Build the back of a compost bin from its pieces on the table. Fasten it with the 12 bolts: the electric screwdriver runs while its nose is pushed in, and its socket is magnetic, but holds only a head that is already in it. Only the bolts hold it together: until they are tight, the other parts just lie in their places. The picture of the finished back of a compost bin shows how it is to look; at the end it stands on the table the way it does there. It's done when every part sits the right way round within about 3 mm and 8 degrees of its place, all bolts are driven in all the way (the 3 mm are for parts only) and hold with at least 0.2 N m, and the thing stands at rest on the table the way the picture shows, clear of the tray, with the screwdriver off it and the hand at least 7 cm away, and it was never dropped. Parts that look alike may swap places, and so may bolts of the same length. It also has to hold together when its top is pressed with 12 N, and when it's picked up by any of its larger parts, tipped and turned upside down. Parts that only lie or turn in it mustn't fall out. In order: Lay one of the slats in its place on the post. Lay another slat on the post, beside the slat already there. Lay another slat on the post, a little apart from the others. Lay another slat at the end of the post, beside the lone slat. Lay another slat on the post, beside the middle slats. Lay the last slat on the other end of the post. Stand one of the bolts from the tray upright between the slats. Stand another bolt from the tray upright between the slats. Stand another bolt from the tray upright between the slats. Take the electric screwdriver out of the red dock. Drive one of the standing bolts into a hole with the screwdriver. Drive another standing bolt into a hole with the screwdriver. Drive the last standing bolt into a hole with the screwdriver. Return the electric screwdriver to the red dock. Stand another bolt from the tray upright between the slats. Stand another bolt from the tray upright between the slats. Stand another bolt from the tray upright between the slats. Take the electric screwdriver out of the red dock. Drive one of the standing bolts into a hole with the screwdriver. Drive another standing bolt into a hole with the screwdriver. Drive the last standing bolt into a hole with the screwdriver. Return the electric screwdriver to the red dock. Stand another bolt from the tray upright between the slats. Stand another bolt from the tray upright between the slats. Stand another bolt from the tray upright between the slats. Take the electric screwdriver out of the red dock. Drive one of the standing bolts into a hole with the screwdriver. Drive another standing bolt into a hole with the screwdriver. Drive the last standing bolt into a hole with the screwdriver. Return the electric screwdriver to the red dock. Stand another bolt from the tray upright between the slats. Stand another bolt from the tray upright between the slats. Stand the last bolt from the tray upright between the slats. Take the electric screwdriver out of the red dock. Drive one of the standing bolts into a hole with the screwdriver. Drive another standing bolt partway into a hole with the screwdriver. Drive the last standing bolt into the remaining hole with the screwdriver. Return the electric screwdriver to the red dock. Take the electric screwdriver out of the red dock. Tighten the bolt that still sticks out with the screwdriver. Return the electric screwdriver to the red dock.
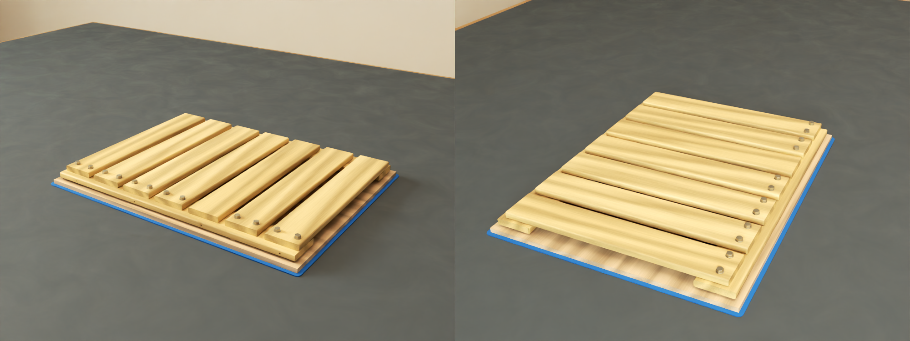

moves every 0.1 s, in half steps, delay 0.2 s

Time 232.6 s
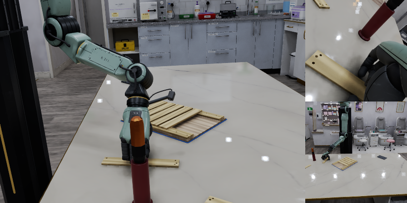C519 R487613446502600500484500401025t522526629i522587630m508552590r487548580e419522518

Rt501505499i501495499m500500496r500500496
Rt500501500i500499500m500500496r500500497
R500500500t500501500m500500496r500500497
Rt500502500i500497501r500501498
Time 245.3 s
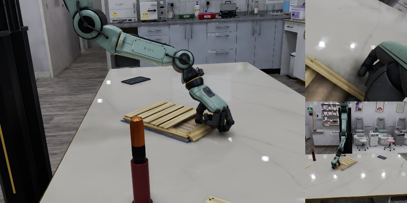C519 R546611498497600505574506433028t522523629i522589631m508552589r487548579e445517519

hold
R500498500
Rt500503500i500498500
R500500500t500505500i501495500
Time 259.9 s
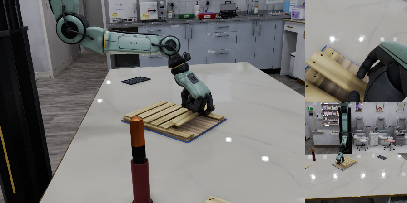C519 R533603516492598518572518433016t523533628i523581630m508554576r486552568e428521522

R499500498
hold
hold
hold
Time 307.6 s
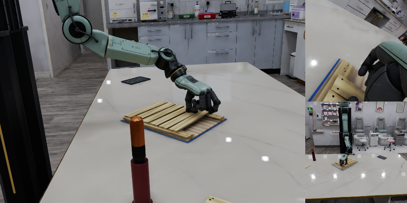C519 R541606523513599491576484437030t522523628i522590630m508553589r487548580e431521526

R505502496
R502502496
R502502496t501500501
R503502498
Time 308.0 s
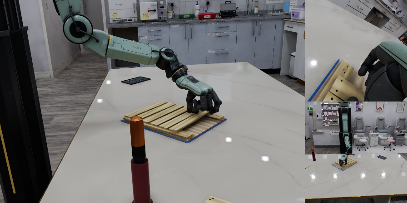C519 R542606523513599491576484436030t522522629i522590630m508553589r487548580e432521526

R503502498
R505502496
R505502496
R505502496t500500501
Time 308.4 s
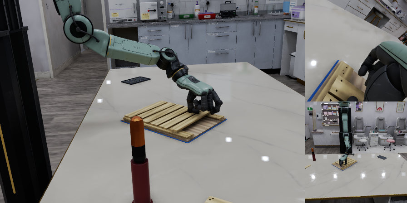C519 R543606522513599491576484437030t522523629i522590630m508553589r487548580e432521526

R505502496
Rt499500500
R505500496
R505500496
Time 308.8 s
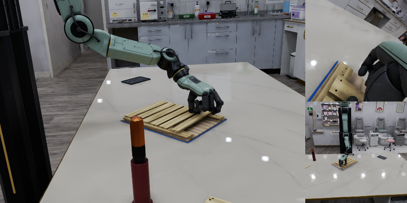C519 R544606521513599491576484437030t522523629i522590630m508553589r487548580e433521526

R505502496
R505502496
R505500496t500499501
hold
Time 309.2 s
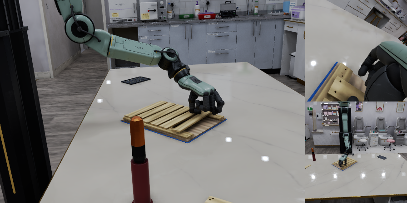C519 R544606521513599491576484437030t522523628i522590630m508553589r487548580e434521526

R502502499
hold
hold
hold
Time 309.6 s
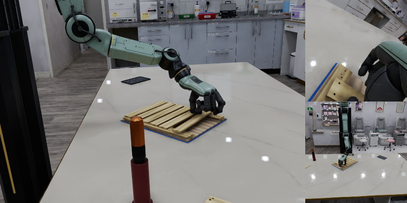C519 R545606520513599491576484436030t522522629i522590630m508553589r487548580e434521526

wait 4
R499496498
R498488497t501500500
R488484494505500504500
R476484491509500508500
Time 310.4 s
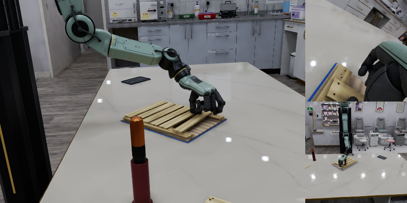C519 R545606520513599490576484437030t522522629i522590630m508553589r487548580e433521526

R462486486508500511500t499500500
R457486483511500514500t499500500
R463490485510500513500
R474492489507500510500
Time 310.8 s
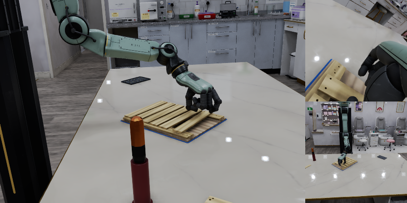C519 R538602518506600497576493436030t522522629i522590630m508553589r487548580e426522524

R485496494505500506500
hold
hold
hold
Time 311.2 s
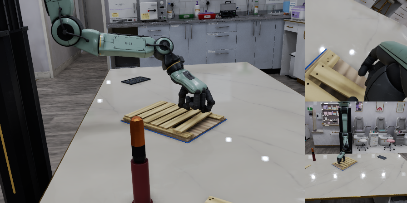C519 R533601516500600502577501436030t522522629i522590630m508553589r487548580e423522523

hold
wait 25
R506500505499502498500
R521502514496502495500
R537506522495502494500
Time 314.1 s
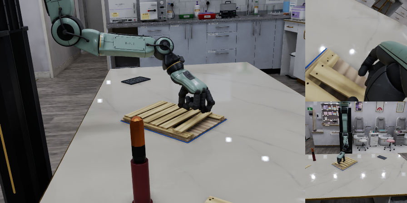C519 R533601516501600501576501435030t522522629i522590630m508553589r487548580e424522523

R546508528494502492500
R551508531491502492500
R553506533491502492500
R551506531493504490500
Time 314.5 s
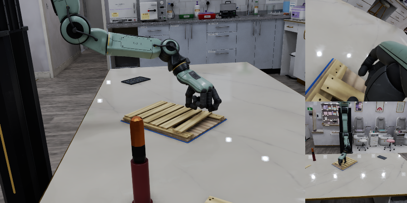C519 R543602522506600496575493434030t521522629i522590630m508553589r487548580e433521526

R550506530494504492500
R541506524495502494500
R524508515496500495500
R510512507
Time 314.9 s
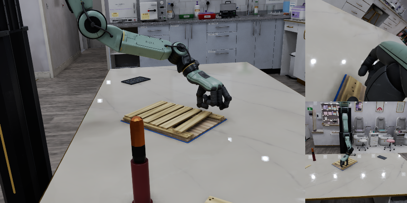C519 R554604528512599491573485433030t521522629i522590630m508553589r487548580e446517531

R503512500
R499512498
R498510497
R498506497
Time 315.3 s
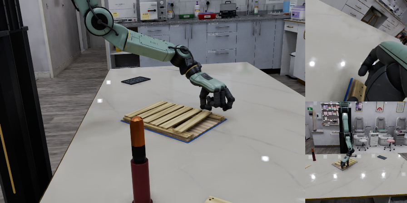C519 R556607529513599490573484433030t521522629i522590630m508553589r487548580e449516532

R498502497
R495500496
R496500495
hold
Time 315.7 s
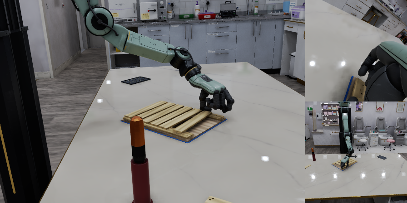C519 R555607528513599490573484433030t522522629i522590630m508553589r487548580e448516531

R498502497
R496502498
R495502496
R496500495
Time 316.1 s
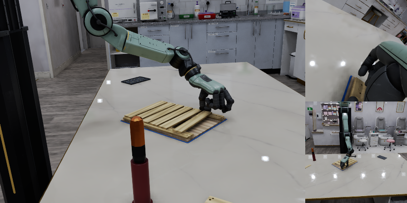C519 R555607528513599490573484433030t522522629i522590630m508553589r487548580e448516531

R496498495
R498494497
R499488498
R488484494501500502500
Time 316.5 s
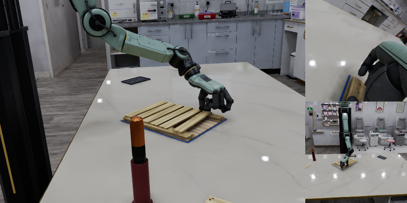C519 R554606527512599490573484433030t523522629i522590630m508553589r487548580e447517531

R473486485505500504500
R459488476508500507500
R451490469509500508500
R449490469507500510500
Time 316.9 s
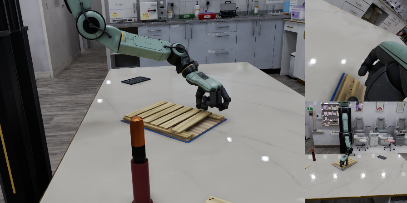C519 R548603524509599494573489432030t522522629i522590630m508553589r487548580e439519528

R446490468507500510500
R451490472507500510500
R461494475506500508500
R475496484504500505500
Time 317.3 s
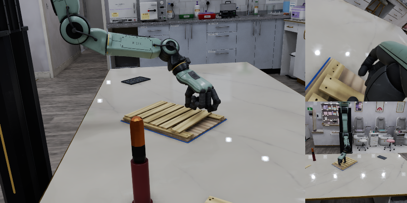C519 R536601517502600500573498432030t522522629i522590630m508553589r487548580e427522524

R488498494
hold
hold
hold
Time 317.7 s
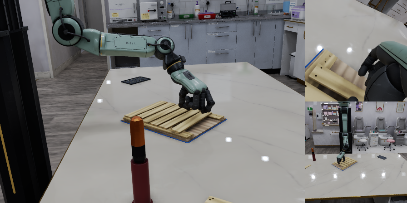C519 R533600515500600502573501432030t522522629i522590630m508553589r487548580e424522523

hold
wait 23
R494502489
R487502472498500497500
R479502459496500495500
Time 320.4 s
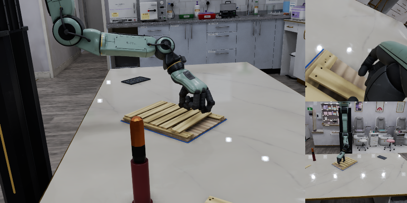C519 R533600515500600501573501432030t522522629i522590630m508553589r487548580e424522523

R471504449495500494500
R470506445495500494500
R471508442494500495500
R472506443492500493500
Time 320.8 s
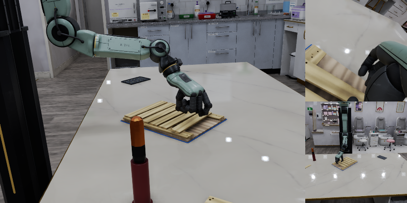C519 R528601505504600499574496432030t522522629i522590630m508553589r487548580e416523522

R472504443494500492500
R472504443495500494500
R472506443494502495500
R473506448494502495500
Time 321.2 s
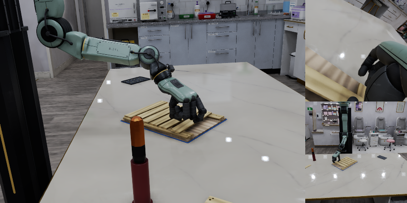C519 R522602492509599495573490433030t522522629i522590630m508553589r487548580e409523523

R478506454494500495500
R484508469495500496500
R492512486
R498514497
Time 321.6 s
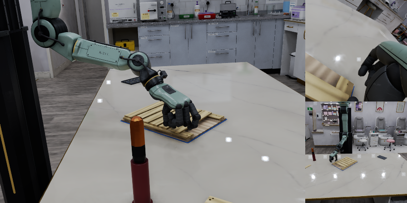C519 R517604481512599491573485433030t521522629i522590630m508553589r487548580e406523524

R502514499
R501512502
R502506503
R502502503
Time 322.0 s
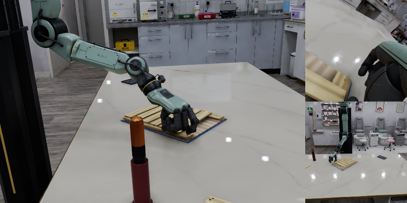C519 R516607480513599490573484433030t521522629i522590630m508553589r487548580e407523524

R502500503
R504500502
R504500502
R502500503
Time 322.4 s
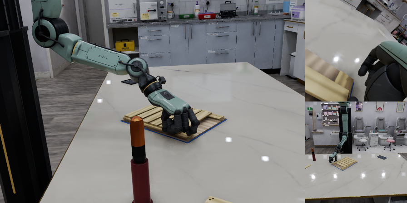C519 R517607481513599490572484433030t521522629i522590630m508553589r487548580e408523524

R502498503
R502498503
R502498503
R501494502
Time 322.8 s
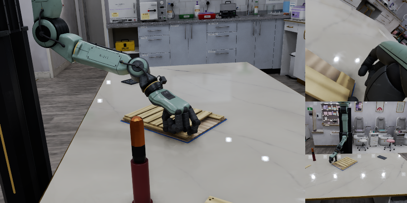C519 R517607481513599490573484433030t521522629i522590630m508553589r487548580e408523524

R502488499
R505486506
R510488520501500502500
R518492534504500505500
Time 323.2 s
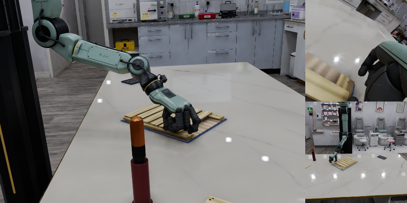C519 R518605482513599490573484433030t521522629i522590630m508553589r487548580e408523524

R528492547506500505500
R533492553508500507500
R531492554506500508500
R531492554508500507500
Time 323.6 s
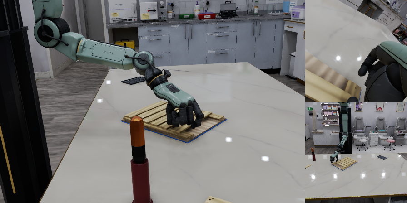C519 R522603490510599493573488432030t521522629i522590630m508553589r487548580e412523522

R531492554508498507500
R534492555508498507500
R534494555508500507500
R530494550505500506500
